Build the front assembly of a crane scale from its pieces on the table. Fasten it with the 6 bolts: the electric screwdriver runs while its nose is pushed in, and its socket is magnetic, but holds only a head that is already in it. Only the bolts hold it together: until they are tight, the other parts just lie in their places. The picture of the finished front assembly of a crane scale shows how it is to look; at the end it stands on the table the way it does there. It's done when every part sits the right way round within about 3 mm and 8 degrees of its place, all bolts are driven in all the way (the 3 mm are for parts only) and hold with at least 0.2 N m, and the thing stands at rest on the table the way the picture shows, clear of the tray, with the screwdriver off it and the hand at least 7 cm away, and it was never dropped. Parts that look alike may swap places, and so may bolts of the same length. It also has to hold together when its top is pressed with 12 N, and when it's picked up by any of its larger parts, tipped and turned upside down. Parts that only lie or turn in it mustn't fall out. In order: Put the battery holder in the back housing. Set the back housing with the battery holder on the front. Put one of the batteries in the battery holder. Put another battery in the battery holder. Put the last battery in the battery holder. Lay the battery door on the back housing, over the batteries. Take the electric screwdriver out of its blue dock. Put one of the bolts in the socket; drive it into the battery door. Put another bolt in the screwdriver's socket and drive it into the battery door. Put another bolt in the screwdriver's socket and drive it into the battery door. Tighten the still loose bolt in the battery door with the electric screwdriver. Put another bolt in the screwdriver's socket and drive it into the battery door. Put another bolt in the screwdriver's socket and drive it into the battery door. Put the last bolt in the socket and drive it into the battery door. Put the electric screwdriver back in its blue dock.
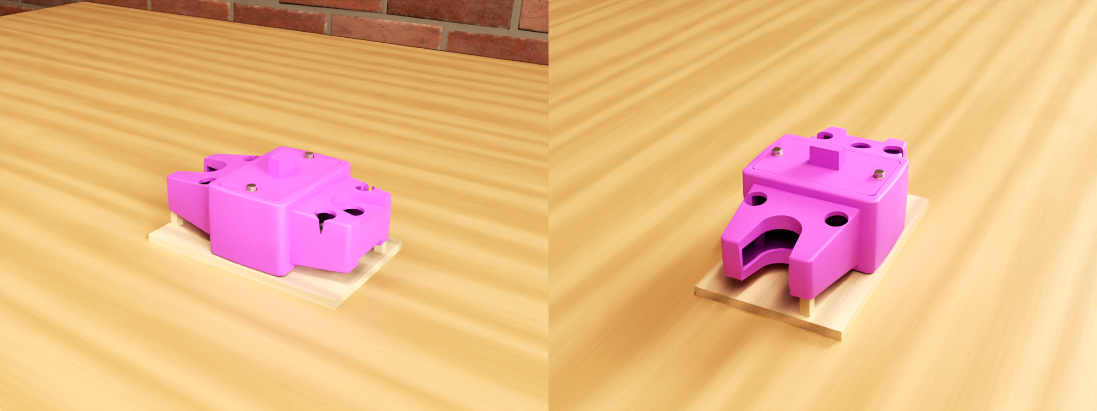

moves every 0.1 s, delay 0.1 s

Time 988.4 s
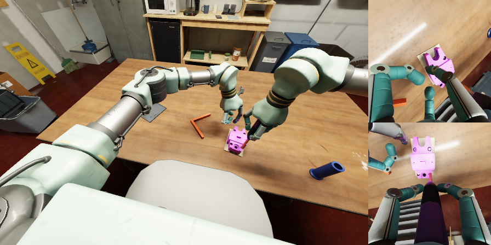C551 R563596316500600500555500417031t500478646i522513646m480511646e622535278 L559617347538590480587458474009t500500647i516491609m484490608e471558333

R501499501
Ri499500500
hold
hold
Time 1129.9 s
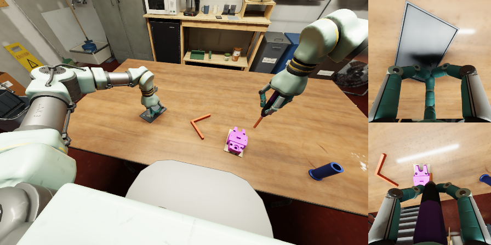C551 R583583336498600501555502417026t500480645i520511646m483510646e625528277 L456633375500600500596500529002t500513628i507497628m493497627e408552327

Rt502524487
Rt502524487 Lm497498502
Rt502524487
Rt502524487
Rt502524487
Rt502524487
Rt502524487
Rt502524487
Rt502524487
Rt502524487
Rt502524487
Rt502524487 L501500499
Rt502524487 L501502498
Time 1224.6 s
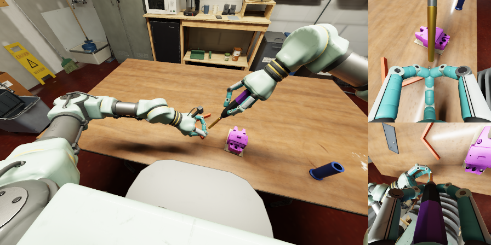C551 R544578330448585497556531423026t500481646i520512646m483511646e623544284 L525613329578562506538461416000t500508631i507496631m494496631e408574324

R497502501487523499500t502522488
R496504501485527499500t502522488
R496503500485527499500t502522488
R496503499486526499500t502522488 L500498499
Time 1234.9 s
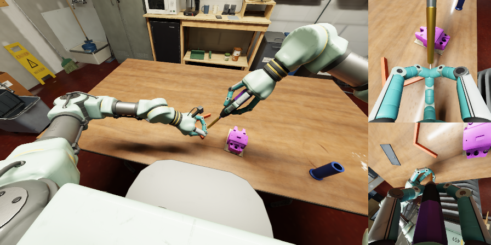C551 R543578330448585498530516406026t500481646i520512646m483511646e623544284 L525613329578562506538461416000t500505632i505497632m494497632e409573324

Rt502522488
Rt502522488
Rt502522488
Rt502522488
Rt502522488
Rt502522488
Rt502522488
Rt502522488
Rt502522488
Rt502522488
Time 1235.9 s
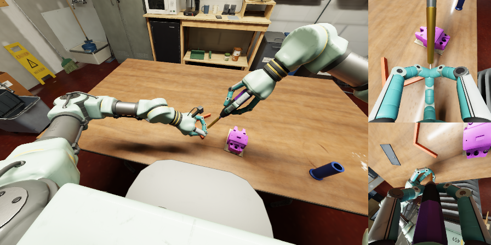C551 R543578330448585498530516406026t500481646i520512646m483511646e623544284 L525613329578562506538461416000t500505632i505497632m494497632e409573324

Rt502522488
Rt502522488
Rt502522488
Rt502522488
Rt502522488
Rt502522488
Rt502522488
Rt502522488
Rt502522488
Rt502522488
Rt502522488
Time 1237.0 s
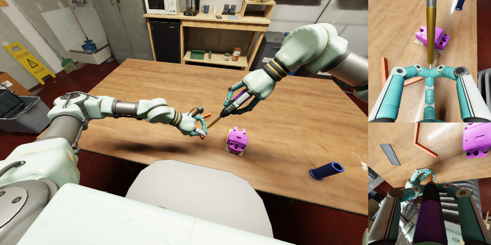C551 R543578330448585498530516406026t500481646i520512646m483511646e623544284 L525613329578562506538461416000t500505632i505497632m494497632e409573324

Rt502522488
Rt502522488
Rt502522488
Rt502522488
Rt502522488
Rt502522488
Rt502522488
Rt502522488
Rt502522488
Rt502522488
Rt502522488
Rt502522488
Rt502522488
Rt502522488
Rt502522488
Rt502522488
Rt502522488
Rt502522488
Rt502522488
Rt502522488
Rt502522488
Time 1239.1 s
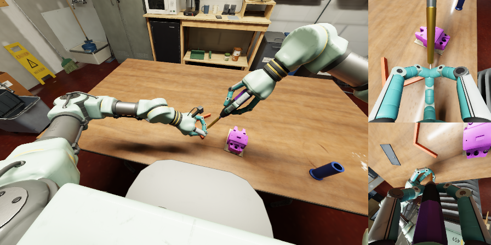C551 R543578330448585498530516406026t500481646i520512646m483511646e623544284 L525613329578562506538461416000t500505632i505497632m494497632e409573324

Rt502522488
Rt502522488
Rt502522488
Rt502522488
Rt502522488
Rt502522488
Rt502522488 Lt500485487i480511479m520512480
Rt502522488 Lt500493493i489506489m512507489
Rt502522488 Lt500502499i500500498m501501498
Rt502522488 Lt500505501i504497501m496498501
Rt502522488 Li504497501
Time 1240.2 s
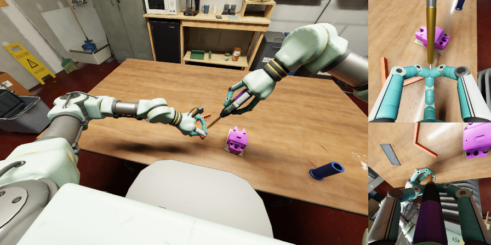C551 R543578330448585498530516406026t500481646i520512646m483511646e623544284 L525613329578562506538461416000t500507632i506497632m494497631e409573324

Rt502522488
Rt502522488 Lt500505500i504497500m496497500
Rt502522488 Li504498500
Rt502522488 Lm497498500
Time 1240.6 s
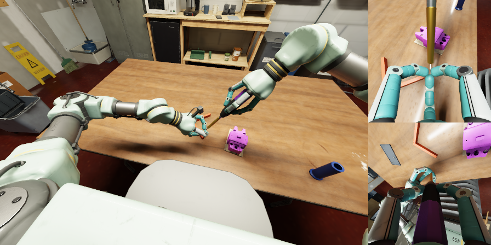C551 R543578330448585498530516406026t500481646i520512646m483511646e623544284 L525613329578562506538461416008t500512633i510494633m490494632e409573324

Rt502522488
Rt502522488 L499498498t500501500
Rt502522488 L497499498
R500497498t502522488 L494499497
R501495499t502522488 L491501497499500500500
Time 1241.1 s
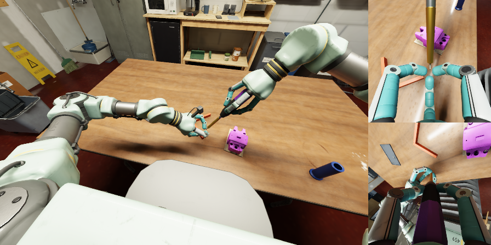C551 R543578330448585498530516406026t500481646i520512646m483511646e623544284 L524613329578562506538461416013t500515633i513493633m488493632e408573324

R502494499t502522488 L492501496496498500500
R503493500t502522488 L496501496491494501500
R505494500501499498500t502522488 L503498495485490502500
R508495502501499496500t502522488 L510496494478485504500
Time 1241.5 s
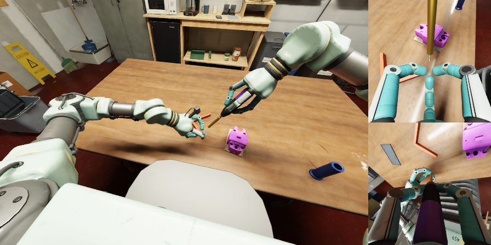C551 R544576331448585498530516406026t500481646i520512646m483511646e623544284 L522614328578562506540456420013t500515633i513493633m488493632e406574323

R512497504502497492500t502522488 L515495494473482505500
R516499506503496489500t502522488 L518494494471480505500
R519501508504494486500t502522488 L519495494471478505500
R523502511504493483500t502522488 L519497493471477506500
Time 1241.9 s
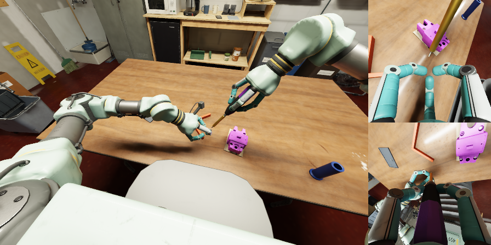C551 R548576332455589499535516408026t500481646i520512646m483511646e622540284 L527613326574567501558438447013t500515633i513493633m488493632e413576326

R525502513504492481500t502522488 L519498493471477507500
R526503512503492480500t502522488 L519498494472477507500
R523505510503492481500t502522488m531488480 L519499494473476508500
R520507509502494483500t502522488 L518500493473476508500
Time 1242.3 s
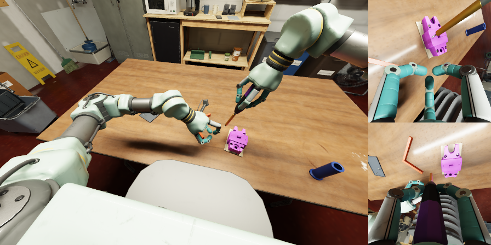C551 R557578337477597500547511412026t500481646i520512646m483511646e619531286 L534612324569573496572431492013t500515633i513493633m488493632e424578329

R515509507502495487500t502522488 L518500493474476509500
R510510505501496491500t502522488 L519501493476477509500
R506510502501497494500t502522488 L520502493480480508500
R503509500t502522488 L521504492484484506500
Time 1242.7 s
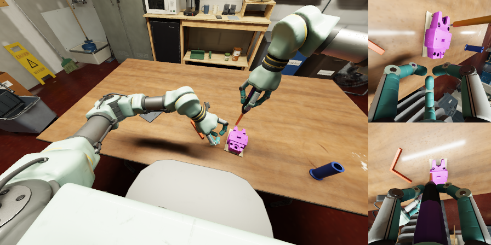C551 R565583341495600501555503416026t500481646i520512646m483511646e615528288 L542613322562578490574447541013t500515633i513493633m488493632e438581331

R501507498t502522488 L519505492489489504500
R499504498t502522488 L516506494495494502500
R499502498t502522488 L510504496
Rt502522488 L504502497500499500500
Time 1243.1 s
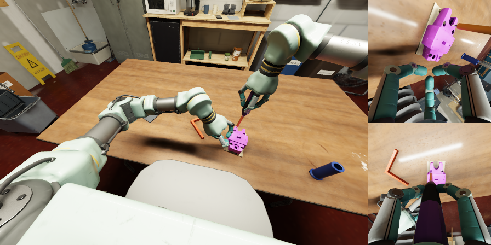C551 R561587340497600501556503417026t500481646i520512646m483511646e612530288 L544616319559580488570457557013t500515633i513493633m488493632e441584330

Rt502522488
Rt502522488
Rt502522488
Rt502522488
Rt502522488
Rt502522488
Rt502522488
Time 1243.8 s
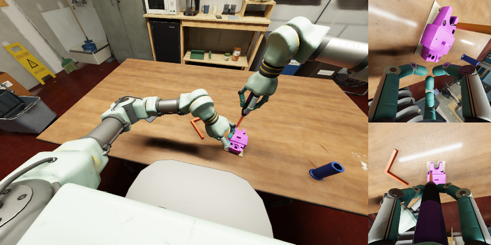C551 R561588340497600501556503417026t500481646i520512646m483511646e612531288 L545617319559580488570457557013t500515633i513493633m488493632e442585330

Rt502522488 Lt500498503i500499497m499500497
Rt502522488 Lt500493508i502499493m498499494
Rt502522488 Lt500489511i503498482m499499482
Rt502522488 Lt500489511i501500480m497498480
Rt502522488 Lt500491505i501499483m498499487
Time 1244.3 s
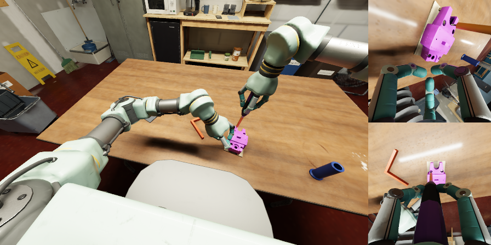C551 R561588340497600501556503417026t500481646i520512646m483511646e612531288 L545617319559580488570457557010t500509640i513492625m487492625e442585330

Rt502522488 Lt500495502i503498492m496498496
Rt502522488 Lt500496500i503498497m498499497
Rt502522488 Lt500499501m498499496
Rt502522488
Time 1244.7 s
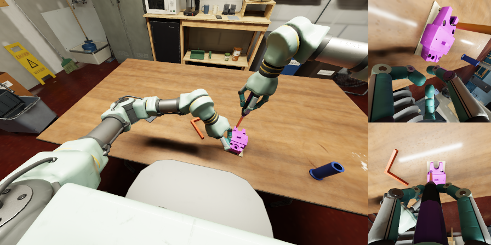C551 R561588340497600501556503417026t500481646i520512646m483511646e612531288 L545617319559580488570457557009t500501646i515491608m484491612e442585330

Rt502522488
Rt502522488
Rt502522488
Rt502522488
Rt502522488
Rt502522488
Rt502522488
Rt502522488
Rt502522488
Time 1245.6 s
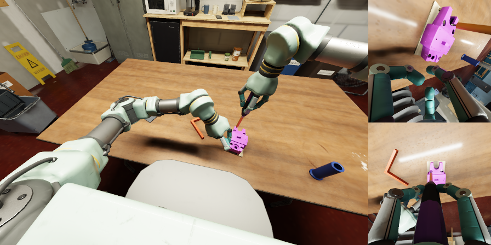C551 R561588340497600501556503417026t500481646i520512646m483511646e612531288 L545617319559580488570457557010t500501647i516490608m483490608e442585330

Rt502522488
Rt502522488
Rt502522488
Rt502522488
Rt502522488
Rt502522488
Rt502522488
Rt502522488
Rt502522488
Rt502522488
Rt502522488
Rt502522488
Rt502522488
Rt502522488
Rt502522488
Rt502522488i464479472
Rt502522488
Rt502522488
Rt502522488
